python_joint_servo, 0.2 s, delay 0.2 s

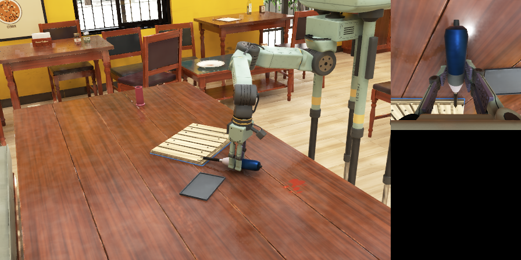R joints 7 102 -102 74 -80 85 -60, 782 279 34, 6 -8 -100, 82 57 0, 37. Torso joints 595. Base. Camera 1398 1373 690, -36 -85 -39, -91 41 -5
arm.servo_j([0.124, 1.781, -1.786, 1.288, -1.392, 1.477, -1.042])
arm.gripper.move(0.037)
torso.move(0.595)
base.move(0.000, 0.000, 0.000)

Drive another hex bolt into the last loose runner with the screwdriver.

arm.servo_j([0.135, 1.780, -1.785, 1.288, -1.393, 1.474, -1.055])
arm.gripper.move(0.020)
